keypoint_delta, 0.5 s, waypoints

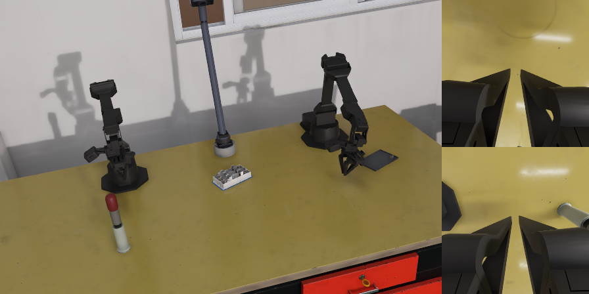R -453 906 1457, 0 100 0, 27 0 -96, 9. L 380 1034 1560, -27 96 1, 22 7 -97, 13. Camera 1095, -5 49 87, 99 10 0

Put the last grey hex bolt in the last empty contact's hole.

R500500500 L643501581549506499528509480
